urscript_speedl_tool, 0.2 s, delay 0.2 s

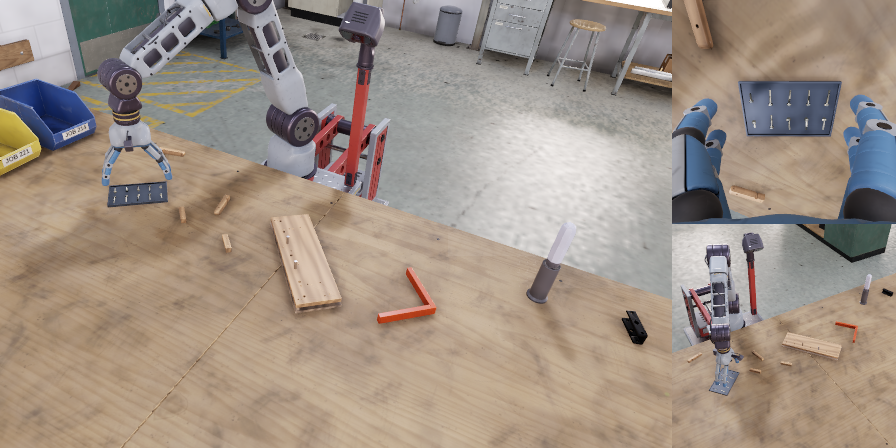R -449 687 1077, 0 100 0, -95 0 -32, 126, tips 18 -75 146, 18 74 147, -18 74 146, -18 -74 146. Base. Camera 764, 5 59 80, 100 -9 0

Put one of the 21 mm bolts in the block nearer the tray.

speedl(in_tool([-0.005, 0.000, 0.004, 0.02, 0.02, 0.04]), a=5)
rq_move(0)
set_thumb([0.000, 0.000, 0.000])
set_index([0.000, 0.000, 0.000])
set_middle([0.000, 0.000, 0.000])
set_ring([0.000, 0.000, 0.000])
set_base([0.000, 0.000, 0.00])
